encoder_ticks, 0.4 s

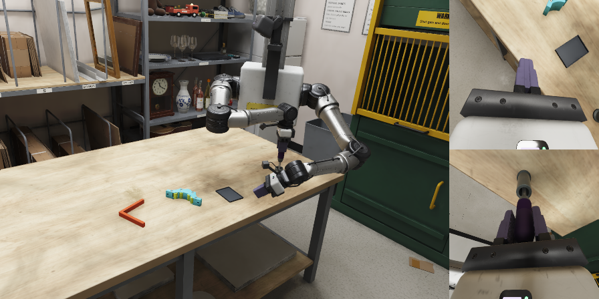R joints 82 -2 -92 124 -97 93 -153, 241 91 209, 0 0 -100, -99 -17 0, 29. L joints 59 30 -73 88 97 -47 -44, 559 14 132, 6 -79 -62, -100 -9 1, 0. Torso joints 323. Base. Camera 1808 41 834, -91 -13 -39, -17 98 7
2984,2025,1001,3462,942,3101,303,29,2724,2393,1215,3053,3155,1514,1543,0,323,0,0,2048

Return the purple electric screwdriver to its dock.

2955,2030,955,3455,892,3078,296,0,2724,2393,1215,3053,3154,1514,1544,0,323,0,0,2048
